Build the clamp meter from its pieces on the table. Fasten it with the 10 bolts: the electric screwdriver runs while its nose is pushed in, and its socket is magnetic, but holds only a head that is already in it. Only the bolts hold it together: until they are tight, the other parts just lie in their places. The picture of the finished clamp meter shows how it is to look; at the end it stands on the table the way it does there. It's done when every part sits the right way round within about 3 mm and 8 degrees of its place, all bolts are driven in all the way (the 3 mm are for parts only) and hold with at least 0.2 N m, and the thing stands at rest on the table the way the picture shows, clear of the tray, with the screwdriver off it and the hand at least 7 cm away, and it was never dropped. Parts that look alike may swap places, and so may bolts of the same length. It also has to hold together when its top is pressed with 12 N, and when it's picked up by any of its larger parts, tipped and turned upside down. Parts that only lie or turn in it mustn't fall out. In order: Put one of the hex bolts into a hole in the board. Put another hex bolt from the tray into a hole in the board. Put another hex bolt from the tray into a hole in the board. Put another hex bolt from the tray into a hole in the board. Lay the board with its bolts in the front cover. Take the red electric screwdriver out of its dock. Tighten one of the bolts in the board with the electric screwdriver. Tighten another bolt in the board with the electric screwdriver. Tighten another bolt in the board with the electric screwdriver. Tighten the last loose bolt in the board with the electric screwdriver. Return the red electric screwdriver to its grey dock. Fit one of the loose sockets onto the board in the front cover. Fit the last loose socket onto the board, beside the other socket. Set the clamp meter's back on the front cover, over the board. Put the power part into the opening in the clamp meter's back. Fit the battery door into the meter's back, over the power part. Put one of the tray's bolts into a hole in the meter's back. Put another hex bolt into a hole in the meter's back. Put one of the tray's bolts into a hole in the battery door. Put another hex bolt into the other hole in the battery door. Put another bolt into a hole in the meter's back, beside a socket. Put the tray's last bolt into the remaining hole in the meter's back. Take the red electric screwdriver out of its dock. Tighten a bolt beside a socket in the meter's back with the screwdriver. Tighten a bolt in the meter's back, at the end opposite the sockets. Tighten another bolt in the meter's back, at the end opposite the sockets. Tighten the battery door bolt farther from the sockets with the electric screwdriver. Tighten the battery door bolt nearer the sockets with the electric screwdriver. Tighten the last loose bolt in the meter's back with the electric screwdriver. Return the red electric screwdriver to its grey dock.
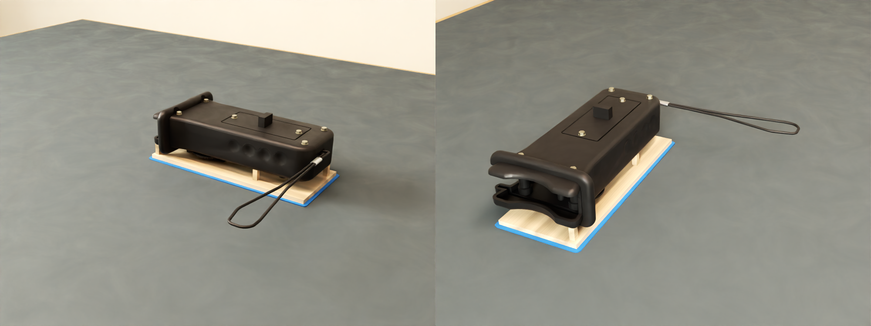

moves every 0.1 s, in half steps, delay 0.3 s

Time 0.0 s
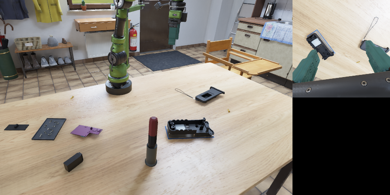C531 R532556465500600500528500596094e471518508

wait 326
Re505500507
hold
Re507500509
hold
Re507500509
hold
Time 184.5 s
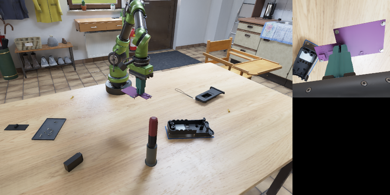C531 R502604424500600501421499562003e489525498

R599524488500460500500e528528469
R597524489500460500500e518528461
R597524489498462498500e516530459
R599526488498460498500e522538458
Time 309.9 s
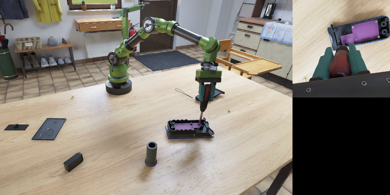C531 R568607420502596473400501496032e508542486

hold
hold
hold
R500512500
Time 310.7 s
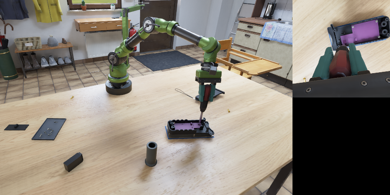C531 R568608420502596473400501496032e508542486

hold
hold
hold
hold
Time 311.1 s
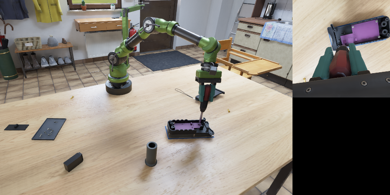C531 R568608420502596473400501496032e508543486

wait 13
R500508500
R500500502
R500494502
R500498502500494500500
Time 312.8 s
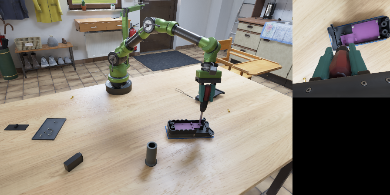C531 R568608420502596473400501496032e508543486

R500490500502490500500
R500454500
R498424500
R486448500
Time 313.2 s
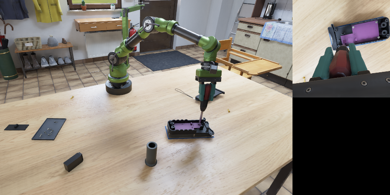C531 R568607420503596473400501492032e507542486

R469488497e484478515
R453504495500502500500
R439506495
R426508495500504500500
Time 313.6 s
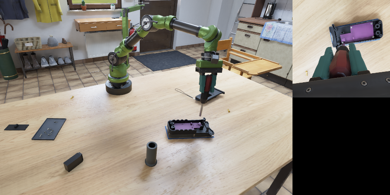C531 R566597420503596474400501492032e506540486

R421508498500504502500
R425508498500504502500
R437508498500504500500
R451504498
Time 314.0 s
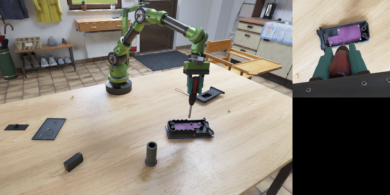C531 R551599419503596473400501494032e498533490

R463502498
R482502501
hold
R500498500
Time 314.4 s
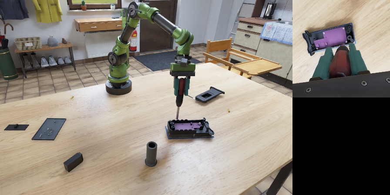C531 R538600419502596473400501496032e490527493

R500498500500502500500
hold
hold
hold
hold
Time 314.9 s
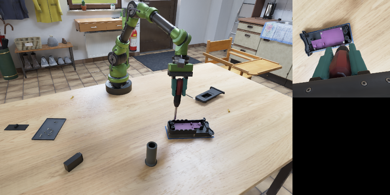C531 R537601419502596473400501497032e489526493

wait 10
R501504494
R500510488
R500512490
R499510496
R500508500
R500506502
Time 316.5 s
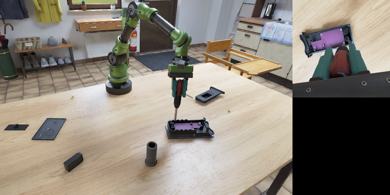C531 R537602417502596473400501497032e489527492

hold
R500500500
hold
R500498500
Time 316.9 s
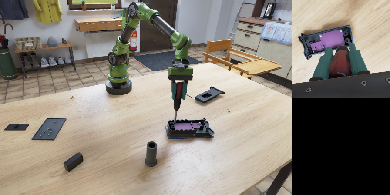C531 R537604417502596473400501497032e490528491

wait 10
R498500500
R498502500
R500502500
R500502500
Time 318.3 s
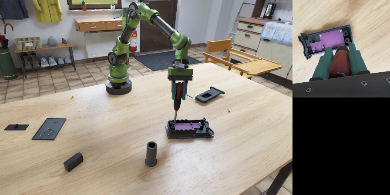C531 R537604417502596473400501497032e490528491

R500502500
R500502500
R500502500
R500502502
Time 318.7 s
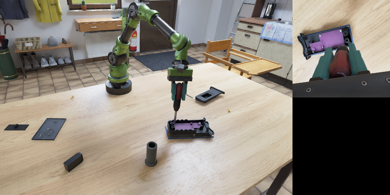C531 R537605417502596473400501497032e490528491

R500504502
R500506500
R500508500
R500508500
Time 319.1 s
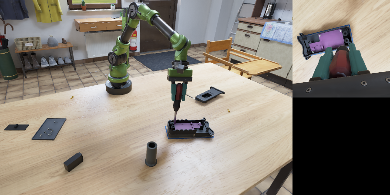C531 R537606417502596473400501497032e490528491

R500510500
hold
hold
R500508500
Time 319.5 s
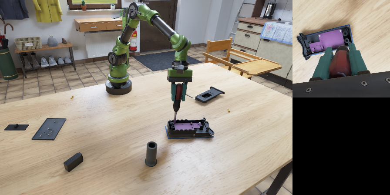C531 R537606417501596473400501497032e490528491

R500510500
hold
hold
hold
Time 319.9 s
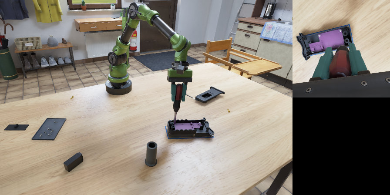C531 R537606417502596473400501497032e490528491

hold
R500510500
hold
hold
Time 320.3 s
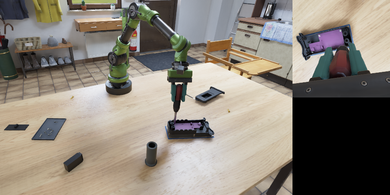C531 R537606417502596473400501497032e490528491

R500510500
hold
hold
R500510500
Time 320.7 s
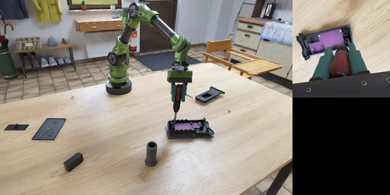C531 R537607417501596473400501497032e490528491

hold
hold
R500510500
hold
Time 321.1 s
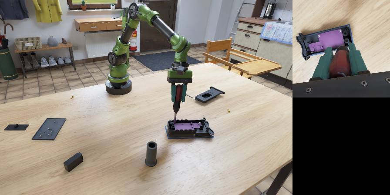C531 R537607417501596474400501497032e491528491

R498510500
hold
R500510500500500500500
R500510500
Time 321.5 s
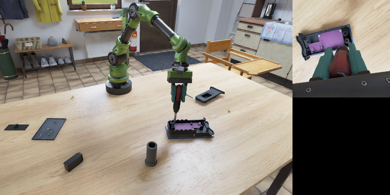C531 R537607417502596473400501497032e490528491

hold
R498510500
hold
R498510500
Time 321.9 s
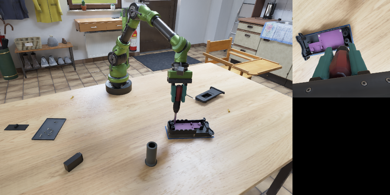C531 R537607417502596474400501497032e491528491

hold
R500510500
hold
hold
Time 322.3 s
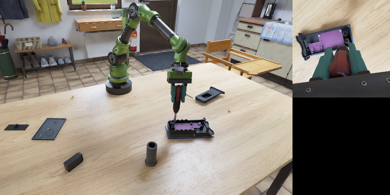C531 R536608417502596473400501497032e490528491

hold
hold
hold
hold
